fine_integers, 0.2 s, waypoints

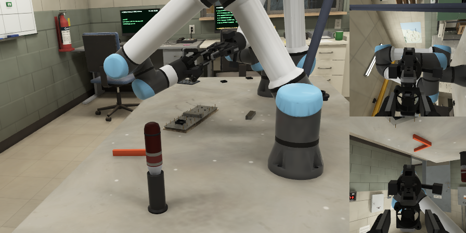R 328 36 274, 70 68 -24, -70 71 -2, 48. L 357 65 264, -68 -68 26, -19 -18 -97, 32. Camera 209 1367 463, 19 -93 -31, -98 -18 -5
32767,3620,27397,-7112,17026,5292,4817,35710,6483,26405,-6115,-14885,19419,3184

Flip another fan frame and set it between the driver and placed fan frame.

32728,3586,27415,-7110,17020,5294,3256,35701,6463,26410,-6112,-14882,19418,2996
